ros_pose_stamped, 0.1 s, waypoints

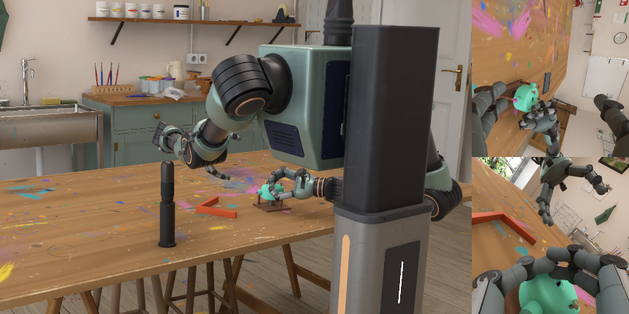R 515 -194 84, 82 56 -3, 42 -58 69, 0, tips 0 -4 128, 12 4 130, -12 4 130. L 617 -118 154, -10 -93 -35, -1 -35 94, 110, tips 0 64 146, 12 -63 147, -12 -63 147. Base. Camera -908 937 553, 80 -56 -21, -57 -82 3
right_pose: {position: {x: 0.5149, y: -0.1940, z: 0.0835}, orientation: {x: 0.556, y: 0.454, z: 0.693, w: 0.058}}
right_gripper: {position: 0.0000}
right_thumb: {thumb_x: 0.0000, thumb_y: -0.0040, thumb_z: 0.1280}
right_index: {index_x: 0.0115, index_y: 0.0038, index_z: 0.1295}
right_middle: {middle_x: -0.0115, middle_y: 0.0043, middle_z: 0.1299}
left_pose: {position: {x: 0.6172, y: -0.1183, z: 0.1538}, orientation: {x: 0.821, y: -0.032, z: -0.037, w: 0.568}}
left_gripper: {position: 0.1100}
left_thumb: {thumb_x: 0.0000, thumb_y: 0.0644, thumb_z: 0.1456}
left_index: {index_x: 0.0115, index_y: -0.0628, index_z: 0.1468}
left_middle: {middle_x: -0.0115, middle_y: -0.0626, middle_z: 0.1472}
base: {forward: 0.0000, left: 0.0000, turn_left: 0.000}

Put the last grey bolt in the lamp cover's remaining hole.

right_pose: {position: {x: 0.5151, y: -0.1940, z: 0.0835}, orientation: {x: 0.557, y: 0.454, z: 0.693, w: 0.058}}
right_gripper: {position: 0.0027}
right_thumb: {thumb_x: 0.0000, thumb_y: -0.0110, thumb_z: 0.1300}
right_index: {index_x: 0.0115, index_y: 0.0088, index_z: 0.1303}
right_middle: {middle_x: -0.0115, middle_y: 0.0085, middle_z: 0.1306}
left_pose: {position: {x: 0.6172, y: -0.1183, z: 0.1539}, orientation: {x: 0.821, y: -0.033, z: -0.037, w: 0.569}}
left_thumb: {thumb_x: 0.0000, thumb_y: 0.0643, thumb_z: 0.1457}
left_index: {index_x: 0.0115, index_y: -0.0631, index_z: 0.1468}
left_middle: {middle_x: -0.0115, middle_y: -0.0629, middle_z: 0.1472}
base: {forward: 0.0000, left: 0.0007, turn_left: 0.000}
